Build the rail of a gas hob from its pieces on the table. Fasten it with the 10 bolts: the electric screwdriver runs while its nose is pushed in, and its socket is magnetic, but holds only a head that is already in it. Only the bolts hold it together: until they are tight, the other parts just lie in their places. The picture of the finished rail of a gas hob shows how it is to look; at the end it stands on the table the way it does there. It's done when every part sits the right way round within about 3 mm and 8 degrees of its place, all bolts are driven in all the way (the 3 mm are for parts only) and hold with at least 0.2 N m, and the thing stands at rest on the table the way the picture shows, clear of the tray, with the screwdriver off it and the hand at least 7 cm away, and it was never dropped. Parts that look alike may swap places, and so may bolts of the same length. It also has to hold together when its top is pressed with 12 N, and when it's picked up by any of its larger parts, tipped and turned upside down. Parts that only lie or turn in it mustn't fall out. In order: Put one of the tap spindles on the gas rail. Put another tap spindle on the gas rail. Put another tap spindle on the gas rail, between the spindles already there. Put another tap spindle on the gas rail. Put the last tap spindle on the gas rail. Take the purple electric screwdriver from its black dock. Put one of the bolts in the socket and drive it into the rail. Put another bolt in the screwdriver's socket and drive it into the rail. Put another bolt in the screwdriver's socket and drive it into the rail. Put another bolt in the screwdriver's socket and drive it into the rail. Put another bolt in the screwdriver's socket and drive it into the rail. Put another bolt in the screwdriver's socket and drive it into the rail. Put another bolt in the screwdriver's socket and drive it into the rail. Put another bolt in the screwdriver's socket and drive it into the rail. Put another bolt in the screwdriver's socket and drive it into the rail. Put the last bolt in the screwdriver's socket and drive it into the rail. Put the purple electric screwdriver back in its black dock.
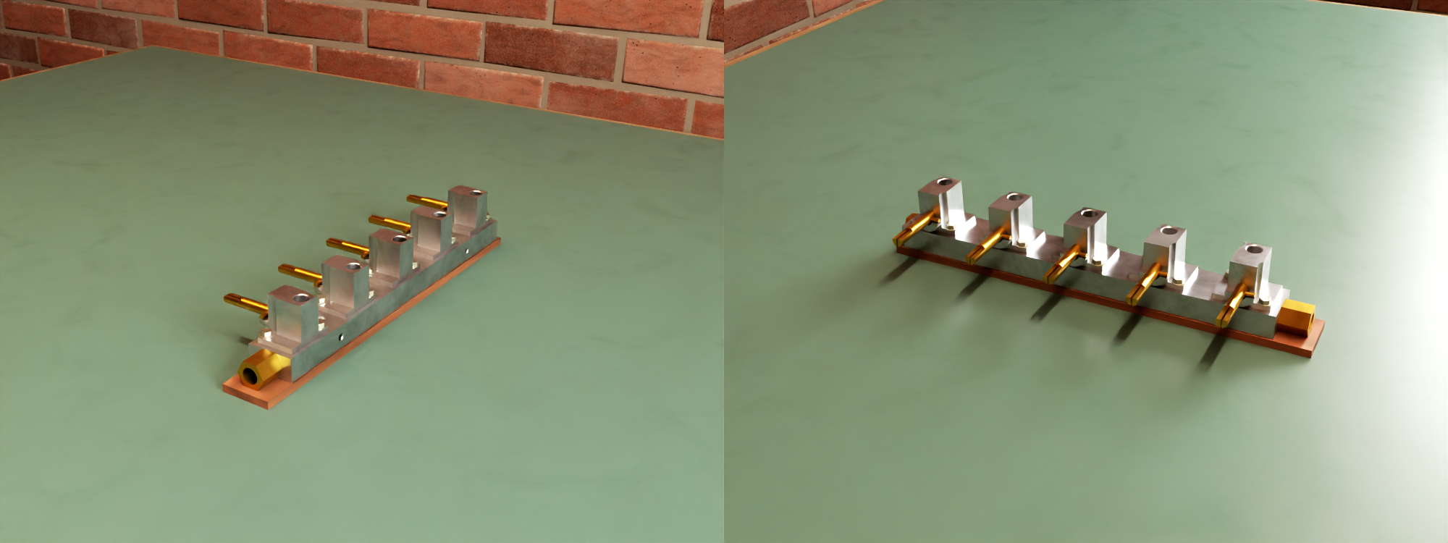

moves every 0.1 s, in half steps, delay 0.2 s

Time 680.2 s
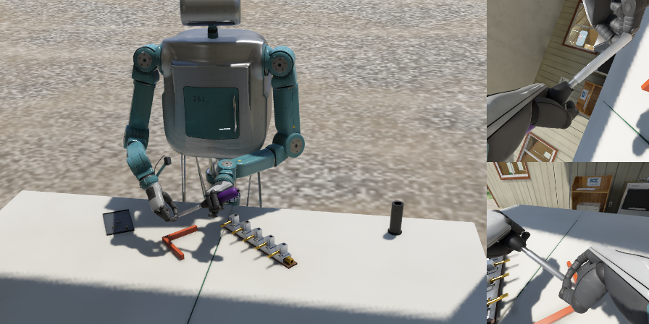C526 R441747661563577510491520402000t518541606i519554608m506545562e394713751 L476737642519562424539566564000t535436603i520463568m505463567e536715737

Ri504483484
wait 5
Rt503507498i503488490
Rt501502500i501497498
Rt500499500i500501500
Rt500498500i500502500
Rt500497500i500502500
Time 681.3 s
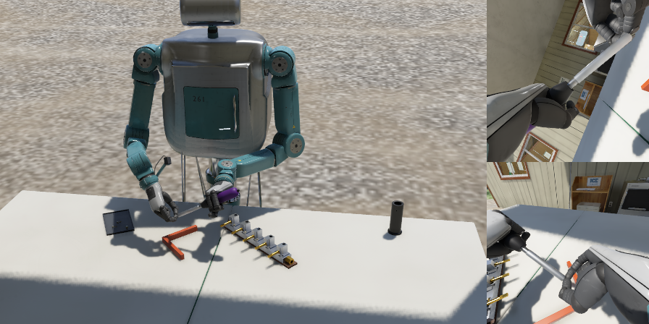C526 R441747661563577510491520402000t518540606i519554608m506545562e394713751 L476737642519562424539566564000t535436603i520463568m505463567e536715737

Rt500497500i500503500
Rt500496500i499505500
hold
Ri499504500
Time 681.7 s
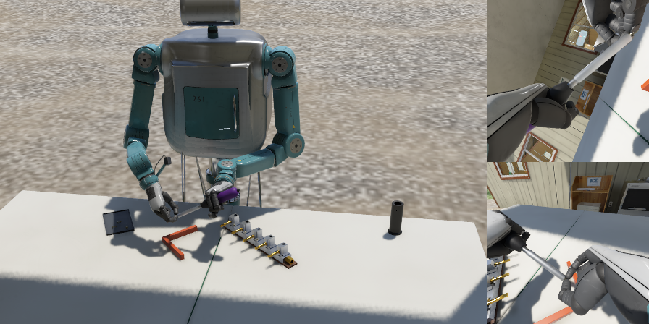C526 R441747661563577510491520402000t517537606i519557608m506545562e394713751 L476737642520562424539566564000t535436603i520463568m505463567e536715737

R500502500i500501500m500499505
R497504502t500499500m500499506
R488506503500496500500m500500506
R480510505500490500500i500499500m500500506 L502498499
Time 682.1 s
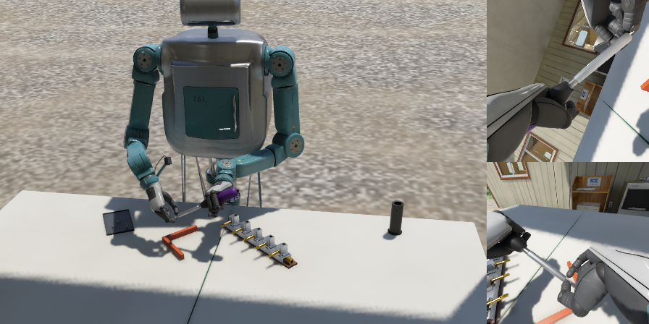C526 R441747660563577510491520402002t517535606i518561608m506544565e394713751 L476737642520562424539566564000t535436603i520463568m505463567e536715737

R475514505501482502500m500500506 L508494498501500497500
R476516503501474502500i500499500m500500502 L517484497500500496500e520498495
R480514502502476499500m500500502 L530472496498502489500
R487510501501482497500m500500502 L544460495495504480500
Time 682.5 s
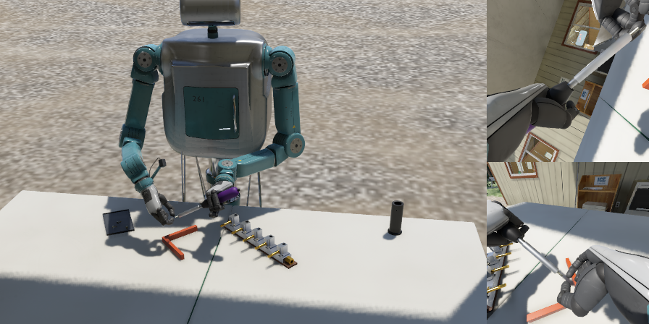C526 R437749662561577516501520402002t517534606i518560608m506544573e390712750 L477736642521561424540566564000t535436603i520463568m505463567e536715737

L554452496492504467500
L558448496490506459500
L567450495488506456500i502492490
L571456495487506454500
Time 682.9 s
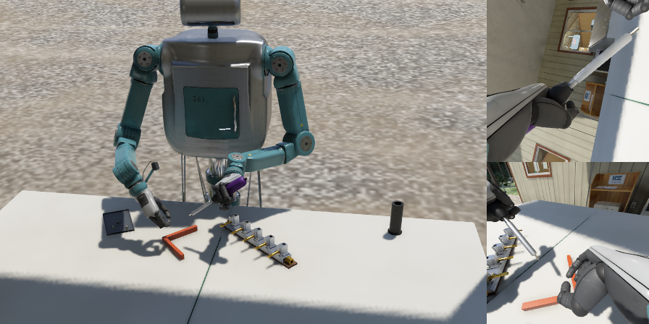C526 R434751662560576523511520403002t517534606i518560608m507544574e387710746 L487727641529553420554560559000t535436603i520463568m505463567e545714736

L573462494488504452500
L573468494487504450500e572464488
L574478491485502451500
L573488490485502451500
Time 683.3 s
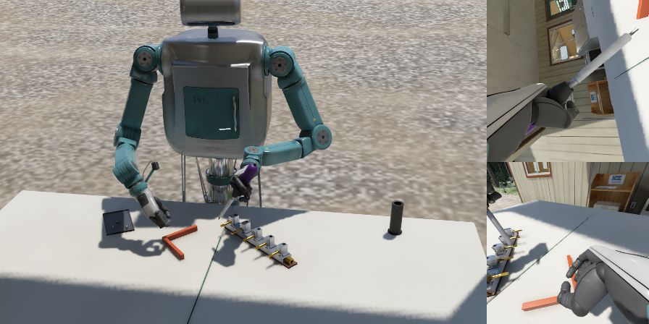C526 R434751662560576523511520403002t517534606i518560608m507544574e387710746 L503717639541532414575543551000t535436603i520463568m505463567e560709735

L568498490487502454500
L559506493489500462500i501492489
L536514495494500478500
L519518496497500490500
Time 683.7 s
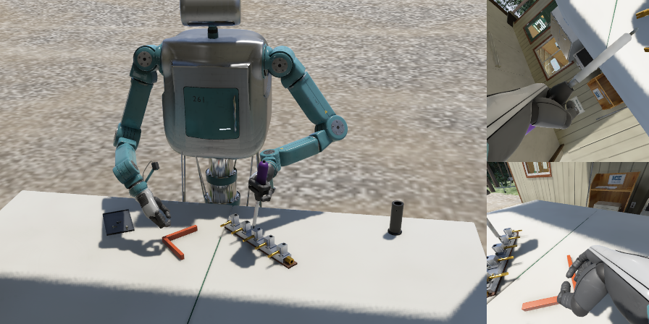C526 R434751662560576523511520403002t517534606i518560608m507544574e387710746 L518714637546506411587519546000t535436603i520463568m505463567e574701734

L508518498498498497500
L506514499501498497500
L504508500501500497500m501490490
L503506501
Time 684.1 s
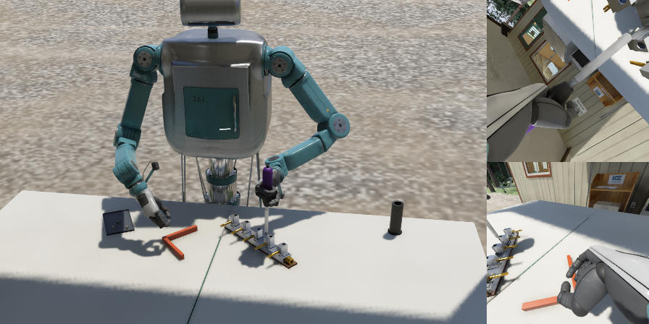C526 R434751662560576523511520403002t517534606i518560608m507544574e387710746 L522718636546499411588513546000t535436603i520463568m505463567e576699734

hold
L500500500
hold
hold
hold
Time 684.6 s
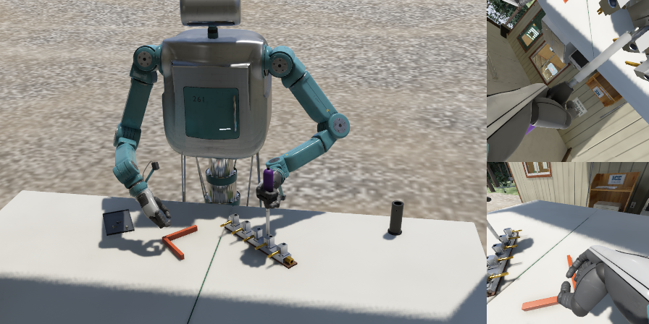C526 R434751662560576523511520403002t517534606i518560608m507544574e387710746 L523719636546499411588512546000t535436603i520463568m506463567e576699734

hold
hold
hold
Lm500490490
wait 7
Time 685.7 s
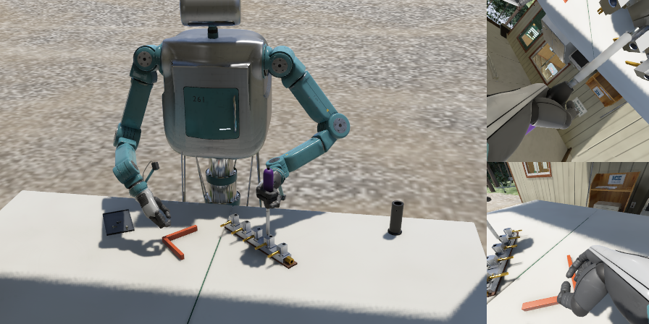C526 R434751662560576523511520403002t517534606i518560608m507544574e387710746 L523719636546499411588512546000t535436603i520463568m506463567e576699734

hold
Lm500491490
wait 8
Li501492489
hold
hold
Lm500490490
hold
hold
hold
hold
hold
